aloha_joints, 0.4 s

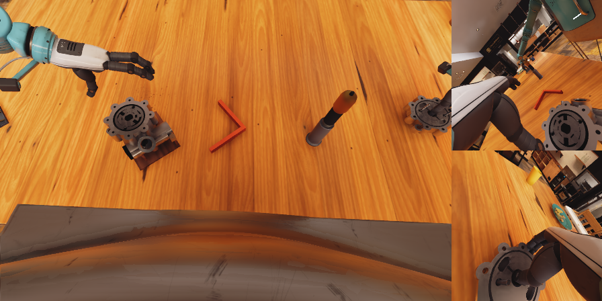R joints 69 57 -88 46 63 -46 59, 524 -620 50, -10 7 -99, 58 -80 -11, 41, tips 15 18 124, 21 72 125, 5 77 125. L joints 40 60 -35 94 117 -71 -71, 446 256 193, 4 -32 -95, -10 94 -32, 96, tips 15 36 106, 21 -130 107, 4 -130 108. Torso joints 323. Base. Head 3 66. Camera 122 2 595, 40 2 -92, 4 -100 0
[0.699, 1.039, -0.608, 1.639, 2.040, -1.235, -1.240, 1.00, 0.015, 0.036, 0.106, 0.021, -0.130, 0.107, 0.004, -0.130, 0.108, 1.203, 0.988, -1.537, 0.799, 1.108, -0.804, 1.032, 0.43, 0.015, 0.018, 0.124, 0.021, 0.072, 0.125, 0.005, 0.077, 0.125, 0.323, 0.000, 0.000, 0.000, 0.044, 1.159]

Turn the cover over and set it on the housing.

[0.699, 1.037, -0.607, 1.636, 2.045, -1.239, -1.241, 1.00, 0.015, 0.037, 0.106, 0.021, -0.129, 0.107, 0.004, -0.130, 0.108, 1.242, 1.124, -1.487, 1.002, 1.155, -0.844, 1.005, 0.28, 0.017, 0.046, 0.117, 0.021, 0.056, 0.121, 0.005, 0.065, 0.123, 0.323, 0.000, 0.000, 0.000, 0.044, 1.159]
